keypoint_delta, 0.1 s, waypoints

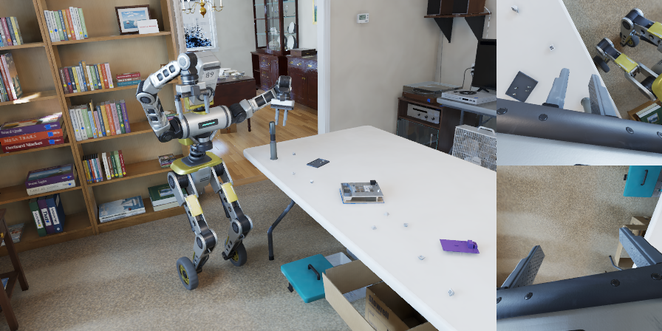R -247 362 1530, 0 100 0, 82 0 58, 110. L 127 540 1920, -16 98 -14, -92 -9 37, 30. Base. Camera 1580, -3 37 93, 100 8 0

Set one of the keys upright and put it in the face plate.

R500500500500500498498500501 L515519538491494479497502512
